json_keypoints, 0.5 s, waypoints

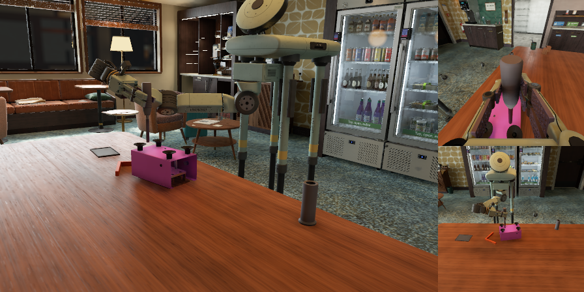R 779 95 289, -30 89 -35, 95 32 0, 31. Base. Camera 1324 1181 419, -61 -76 -24, -78 62 2
{"arm": {"points": [815.8, -11.5, 330.7, 755.1, 86.7, 288.9, 803.6, 103.3, 289.0]}, "base": [0.0, 0.0, 0.000]}

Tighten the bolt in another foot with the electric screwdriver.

{"arm": {"points": [791.7, -24.7, 331.0, 775.4, 87.1, 289.5, 795.3, 88.3, 289.5]}, "base": [-0.1, -0.2, 0.000]}
